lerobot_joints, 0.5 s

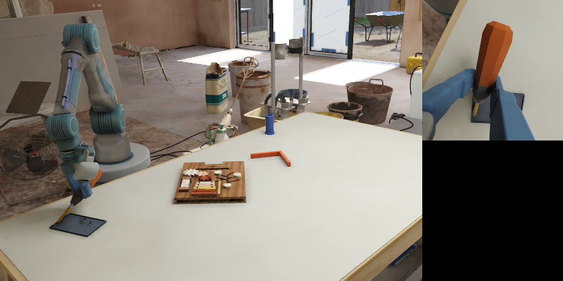R joints 44 24 108 7 57 29, 388 -305 68, -4 19 -98, 97 23 0, 33. Torso joints 16. Base. Camera 1688 -878 713, -71 62 -34, 67 74 -5
{"j1.pos": 43.7, "j2.pos": 24.1, "j3.pos": 108.2, "j4.pos": 7.2, "j5.pos": 56.9, "j6.pos": 28.6, "grip.pos": 37, "t1.pos": 15.8, "forward.pos": 0.0, "left.pos": 0.0, "turn_left.pos": 0.0}

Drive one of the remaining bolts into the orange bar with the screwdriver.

{"j1.pos": 43.2, "j2.pos": 23.6, "j3.pos": 110.4, "j4.pos": 5.3, "j5.pos": 52.1, "j6.pos": 29.8, "grip.pos": 22, "t1.pos": 15.8, "forward.pos": 0.0, "left.pos": 0.0, "turn_left.pos": 0.0}
